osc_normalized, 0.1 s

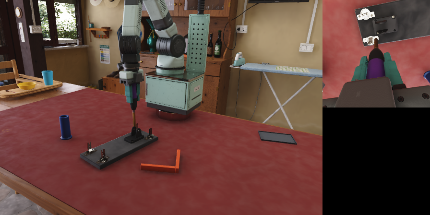R 351 -17 940, 0 5 -100, 99 -15 -1, 30. Camera 1125 572 1240, -82 -47 -33, -51 86 2

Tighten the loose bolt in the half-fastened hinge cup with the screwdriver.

[0.000, -0.013, -0.005, 0.021, -0.001, 0.001, 0.99]
